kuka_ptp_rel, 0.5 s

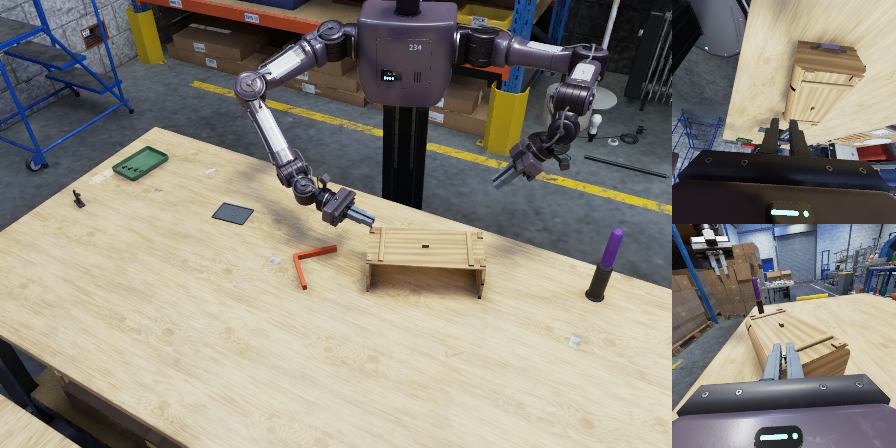R joints 69 50 -109 90 18 29 -108, 560 -43 147, 33 93 -14, 94 -34 -3, 6. L joints 93 74 -85 94 -78 37 32, 489 288 259, 6 -64 -76, 100 9 1, 14. Torso joints 703. Base. Camera 1763 127 1189, -74 -16 -65, -18 98 -4

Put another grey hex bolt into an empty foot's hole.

R: PTP_REL {A1 -0.13, A2 -0.03, A3 -0.06, A4 -0.54, A5 -0.25, A6 0.40, A7 0.26}
R: GRIP(0.1)
